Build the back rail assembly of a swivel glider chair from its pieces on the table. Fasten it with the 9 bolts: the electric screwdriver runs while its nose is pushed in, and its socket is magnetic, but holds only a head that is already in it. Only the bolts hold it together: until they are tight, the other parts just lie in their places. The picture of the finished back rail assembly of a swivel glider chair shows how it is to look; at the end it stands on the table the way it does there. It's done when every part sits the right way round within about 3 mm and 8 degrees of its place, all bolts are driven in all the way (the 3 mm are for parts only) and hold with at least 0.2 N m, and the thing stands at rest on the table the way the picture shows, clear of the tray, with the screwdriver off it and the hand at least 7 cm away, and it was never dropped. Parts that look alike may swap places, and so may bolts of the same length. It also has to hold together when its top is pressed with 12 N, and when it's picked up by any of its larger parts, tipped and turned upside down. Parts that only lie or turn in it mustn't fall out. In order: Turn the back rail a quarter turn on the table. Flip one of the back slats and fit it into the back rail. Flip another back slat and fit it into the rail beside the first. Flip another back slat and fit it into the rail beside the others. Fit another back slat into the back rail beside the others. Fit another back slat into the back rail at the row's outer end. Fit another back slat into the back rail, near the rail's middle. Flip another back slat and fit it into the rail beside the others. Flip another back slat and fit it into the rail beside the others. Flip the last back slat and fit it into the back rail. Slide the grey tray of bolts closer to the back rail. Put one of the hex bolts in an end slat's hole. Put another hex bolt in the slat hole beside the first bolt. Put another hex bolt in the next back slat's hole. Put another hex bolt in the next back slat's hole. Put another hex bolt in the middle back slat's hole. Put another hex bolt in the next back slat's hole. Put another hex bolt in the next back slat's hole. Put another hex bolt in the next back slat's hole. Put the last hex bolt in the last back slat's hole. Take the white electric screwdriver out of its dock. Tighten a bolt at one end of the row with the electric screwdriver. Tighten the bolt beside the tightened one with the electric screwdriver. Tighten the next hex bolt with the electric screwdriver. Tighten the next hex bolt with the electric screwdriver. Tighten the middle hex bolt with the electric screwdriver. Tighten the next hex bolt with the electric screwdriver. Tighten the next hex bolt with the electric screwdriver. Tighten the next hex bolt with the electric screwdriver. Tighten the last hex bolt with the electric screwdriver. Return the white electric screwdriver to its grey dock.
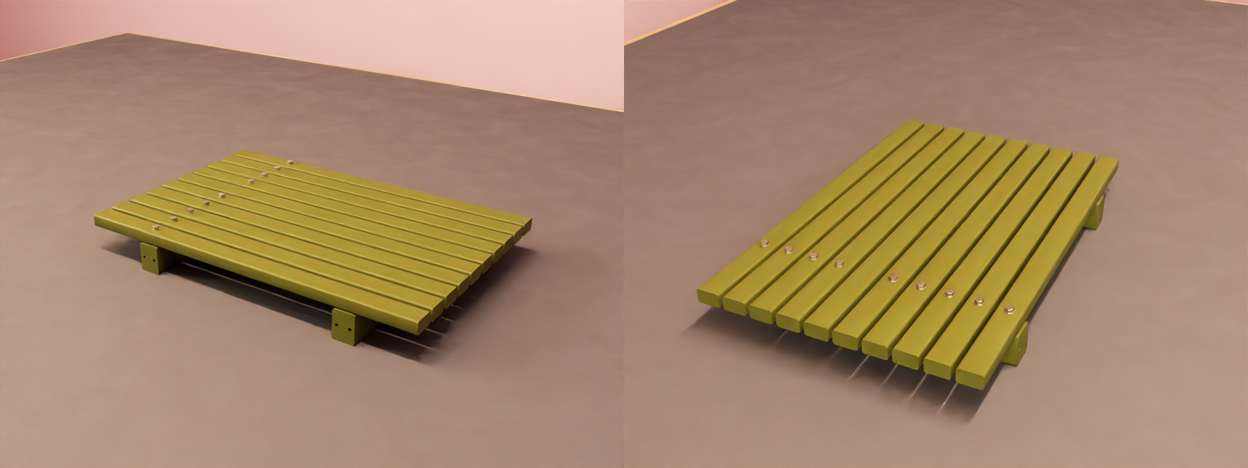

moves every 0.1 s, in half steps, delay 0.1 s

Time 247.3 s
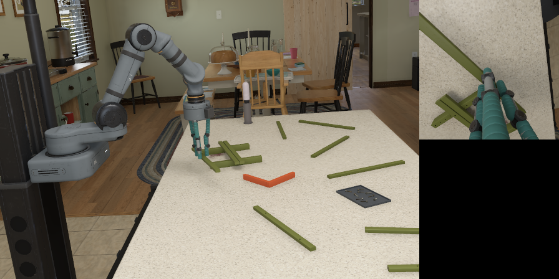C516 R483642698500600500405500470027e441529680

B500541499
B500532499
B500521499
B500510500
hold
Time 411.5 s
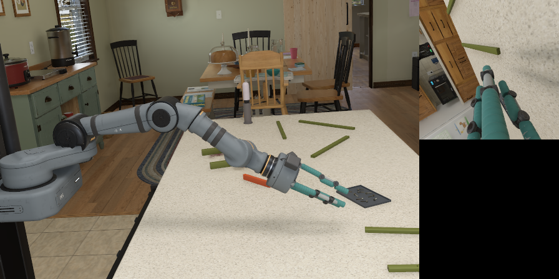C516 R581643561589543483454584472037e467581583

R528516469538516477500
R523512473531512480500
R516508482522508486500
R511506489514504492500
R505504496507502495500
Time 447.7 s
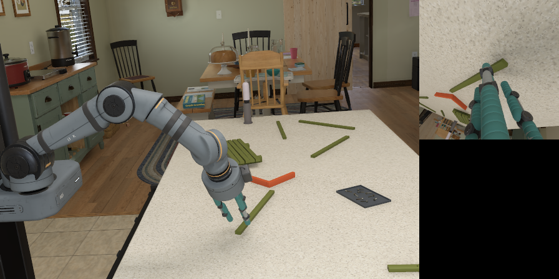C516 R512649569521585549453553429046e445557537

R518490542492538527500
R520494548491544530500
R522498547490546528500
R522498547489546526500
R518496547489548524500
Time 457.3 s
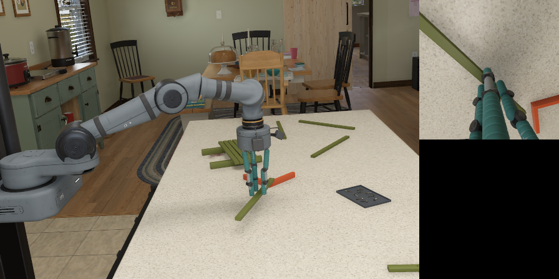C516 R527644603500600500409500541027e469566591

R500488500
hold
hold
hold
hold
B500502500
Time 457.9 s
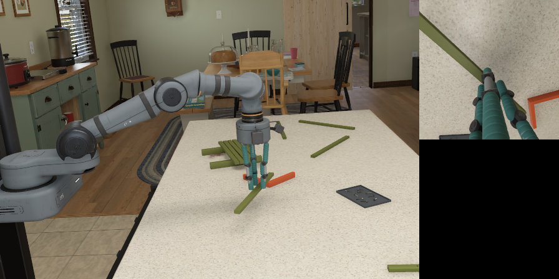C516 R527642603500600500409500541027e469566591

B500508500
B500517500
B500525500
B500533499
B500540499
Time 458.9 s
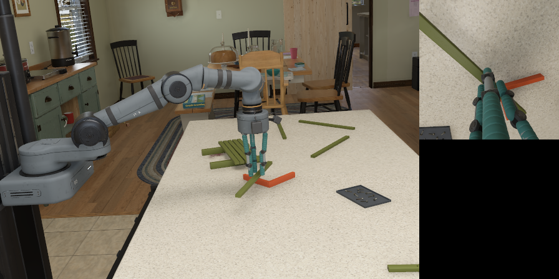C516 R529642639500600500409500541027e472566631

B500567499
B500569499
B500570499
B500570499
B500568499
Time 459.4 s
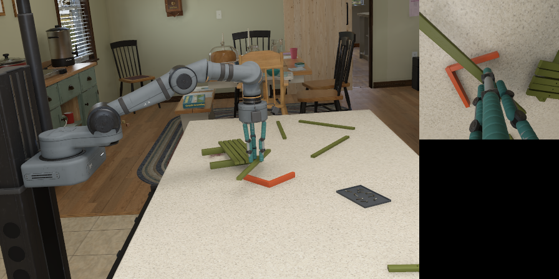C516 R532642676500600500409500542027e475566668

B500565499
B500562499
B500558499
B500553500
B500547500
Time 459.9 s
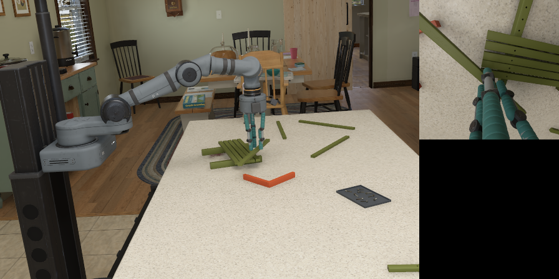C516 R535642710500600499409500542027e477566701

B499540499
B499533499
B500525500
B500517500
B500509500
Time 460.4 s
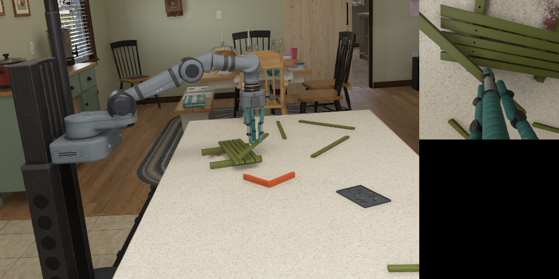C516 R536642728500600499409500542027e478566717

hold
hold
hold
hold
hold
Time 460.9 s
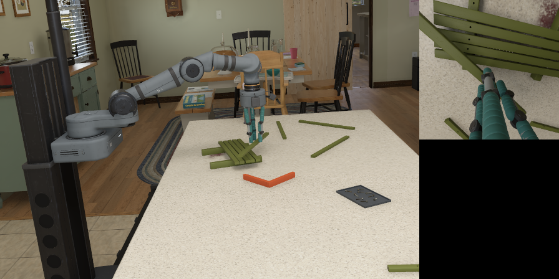C516 R536642729500600500409500542027e478566718

hold
hold
hold
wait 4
R500500500500494500500
R500498500500486500500
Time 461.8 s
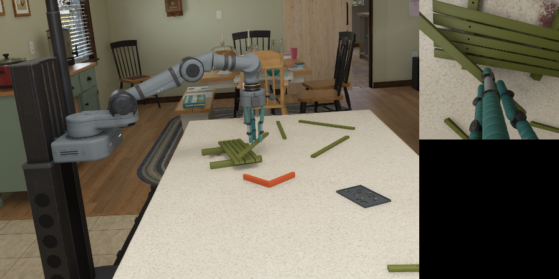C516 R536642729500600500408500540027e478566718

R500498500500474500500
R501498502500464500500
R501500502500454500500
R498500501500448500500
R498498501500446500500
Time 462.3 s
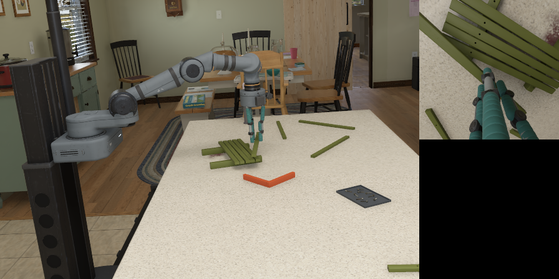C516 R536642730500600499400500505027e478566718

R501498502500444500500
R501500502500444500500
R499500503500446500500
R498498501500446500500
R498498501500444500500
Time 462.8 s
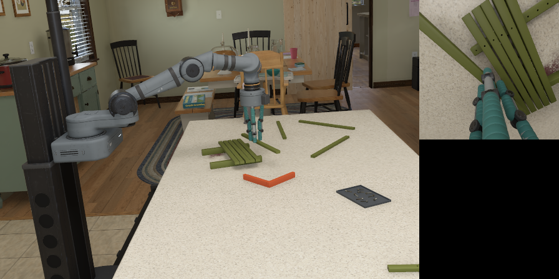C516 R536641730500600499411500454027e478565718

R501498502500444500500
R501498502500444500500
R501500502500446500500
R499500503500446500500
R499498503500444500500
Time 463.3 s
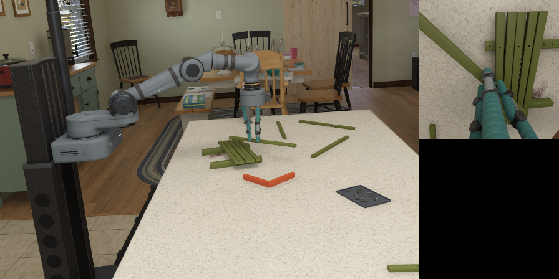C516 R536641730500600499447500415027e478566718

R498498501500444500500
R500498500500446500500
R501498502500446500500
R499500503498444501500
R499500503498444501500
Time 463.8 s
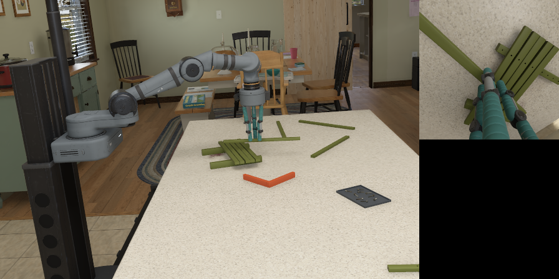C516 R536641731500600499498499400027e478566719

R501498502500444500500
R500498500500444500500
R500498500500446500500
R501498502500446500500
R501500502500444500500
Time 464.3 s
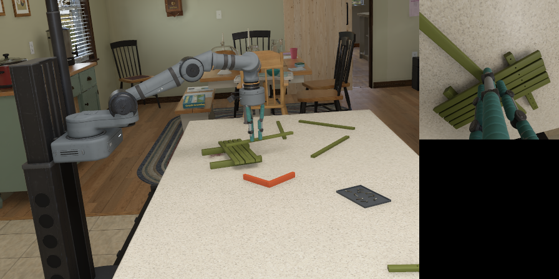C516 R536641731500600499549499413027e478566719

R500500500500444500500
R498498501500446500500
R498498501500446500500
R499498503500444500500
R499498503500444500500
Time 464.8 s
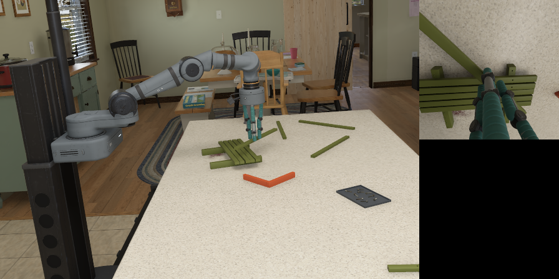C516 R536640732500600499586499450027e478565719

R501498502500444500500
R501498502500446500500
R500500500500446500500
R498502501500448500500
R498508501500456500500
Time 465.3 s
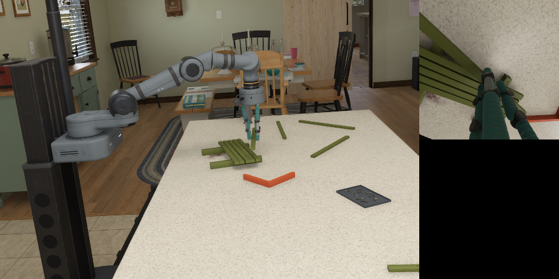C516 R536640732500600500600500500027e478565719

R498512501500466500500
R501514502500478500500
R501512502500488500500
R501506502500494500500
R500500500
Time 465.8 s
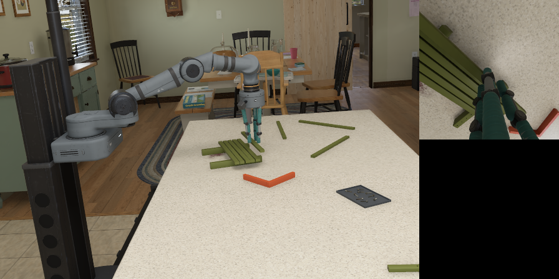C516 R536644732500600500598500519027e478566719

hold
hold
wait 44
R500506500498500501500
R500512500
R501520502496500500500
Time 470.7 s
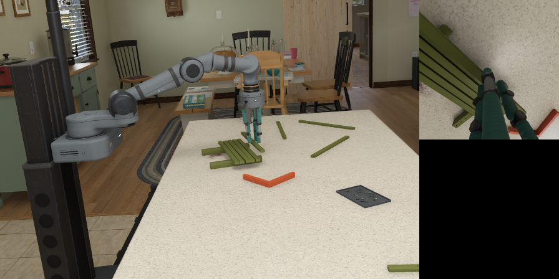C516 R536644732500600499598500519027e478567720

R501526502494500501500
R499524503494500501500
R500514500
R501506497498500501500
R502502499
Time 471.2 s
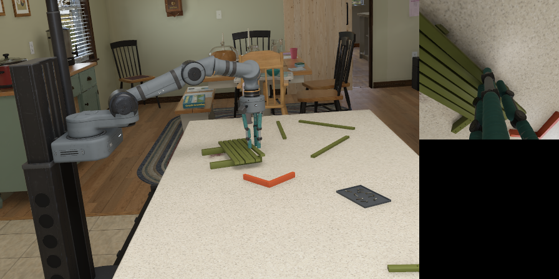C516 R536649732500600495598501519027e479570722

R500504500
R500504500
hold
hold
hold
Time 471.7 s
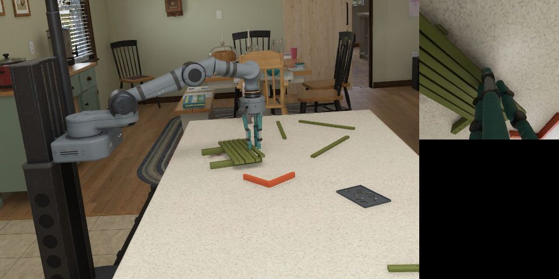C516 R536650732499600495598502519027e480571722

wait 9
R500500500
R500498500
hold
hold
hold
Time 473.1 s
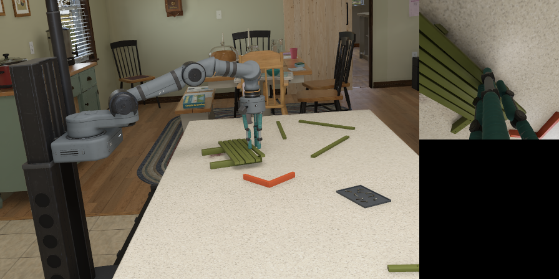C516 R536650732499600495598502519027e479571722

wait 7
R499500503
R499500503502500499500e499500492
hold
hold
hold
hold
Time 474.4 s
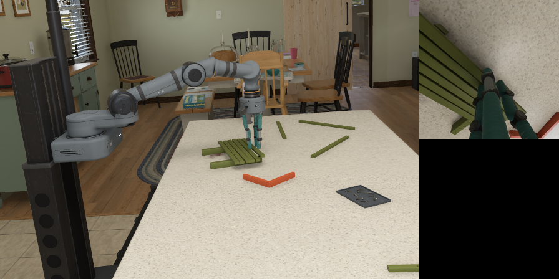C516 R536650732500600495598501519027e479571721

hold
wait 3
R501500502500500500515
R501500502500500500508
hold
hold
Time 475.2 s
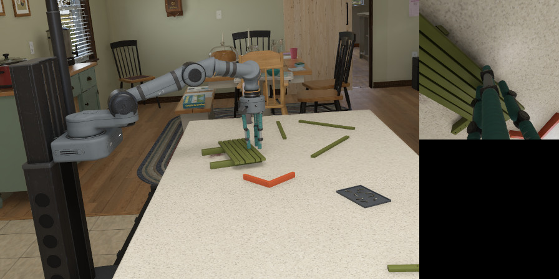C516 R536650733500600495598501519036e479571721

hold
R499500498
hold
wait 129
R500500500500500500505
R500490500
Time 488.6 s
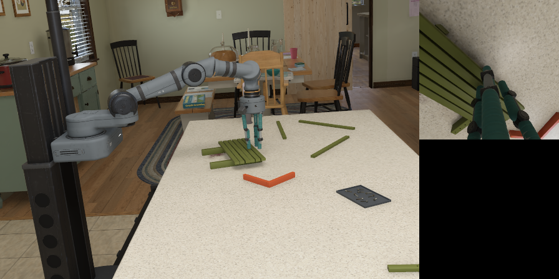C516 R536650733500600495598501519035e479571721

R498478501
R491466499499504498500
R481462497500510496496
R466462493499520494500
R453468487501528491500
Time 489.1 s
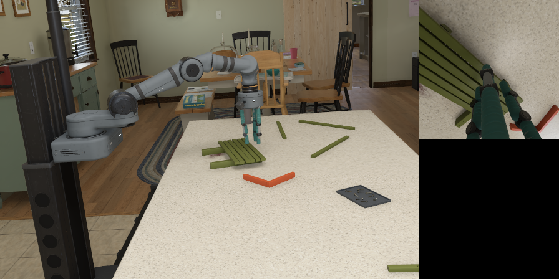C516 R533642732502600495599499514037e474560718

R443482489502532488500
R441494488502532488500
R455498491503526492500
R473498494503516497500
R488500498500508500500
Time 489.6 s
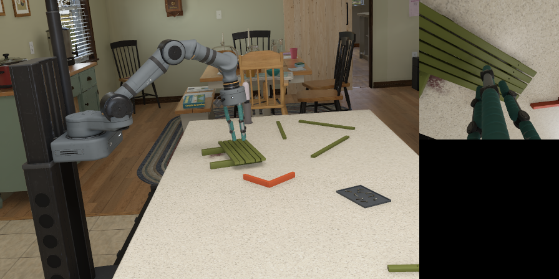C516 R520639729511599495598488487037e460546711

hold
hold
hold
R499500498
B500498500
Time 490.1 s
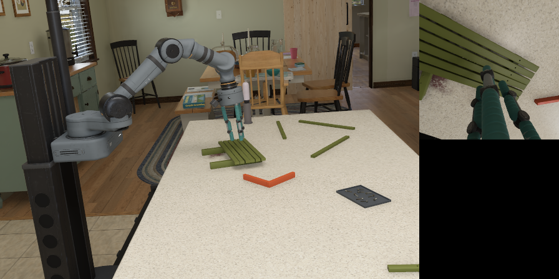C516 R519639729511599494598488485037e460546711

B500494500
B500487500
B501481500
B501474500
B500468500
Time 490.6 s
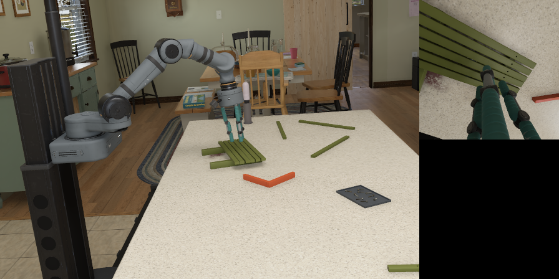C516 R519639723511599494598488485037e460546703

B500463500
B500458500
B500453500
B501448499
B501443499
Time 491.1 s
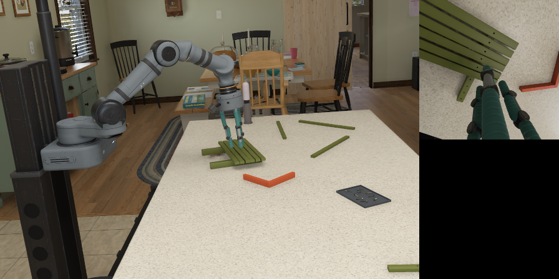C516 R517639700511599494598488485037e458546679

B500439500
B500437500
B501434500
B501431500
B500429500
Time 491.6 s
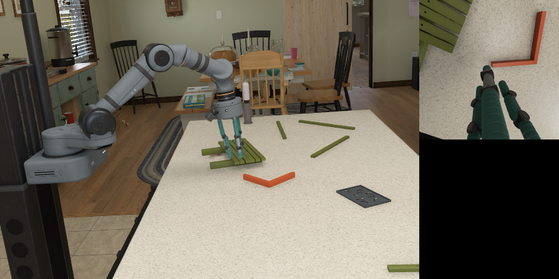C516 R515639666511599494598488485037e455546644

B500429499
B501428499
B501428500
B501428500
B501429500
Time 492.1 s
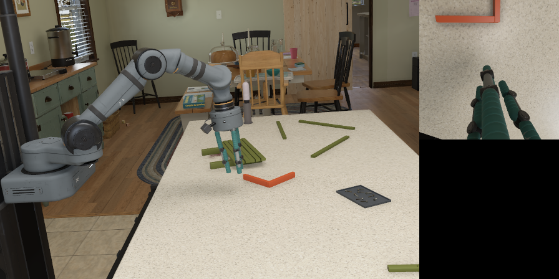C516 R512639626511599494598489485037e452546604

B500430500
B500432500
B501435499
B501439499
B501443500
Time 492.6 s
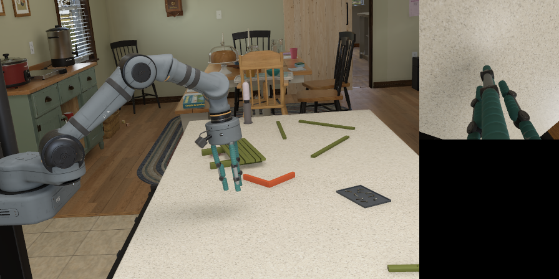C516 R509638588511599494598488485037e450546568

B501447500
B500451500
B500455500
B501461500
B501467500
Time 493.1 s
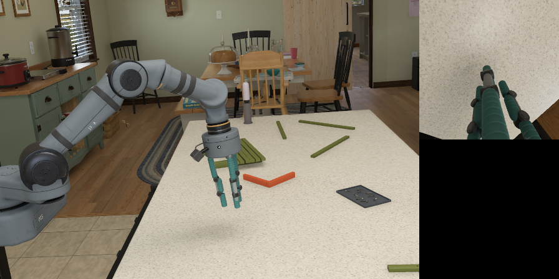C516 R507638561511599494598488485037e448546542

B500473500
B500478500
B500484499
B500491499
hold
